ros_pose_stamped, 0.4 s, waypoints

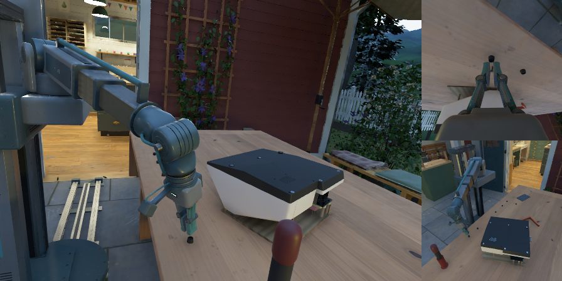R 419 -586 809, 22 13 -97, -51 86 0, 6. Base. Camera 263 -1073 1163, 35 90 -26, 94 -34 10
pose: {position: {x: 0.4192, y: -0.5857, z: 0.8089}, orientation: {x: -0.264, y: 0.956, z: 0.033, w: 0.125}}
gripper: {position: 0.0062}
base: {forward: 0.0000, left: 0.0000, turn_left: 0.000}

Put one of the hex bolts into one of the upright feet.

pose: {position: {x: 0.4211, y: -0.5863, z: 0.7909}, orientation: {x: -0.268, y: 0.955, z: 0.034, w: 0.125}}
gripper: {position: 0.0000}
base: {forward: -0.0001, left: -0.0002, turn_left: 0.000}
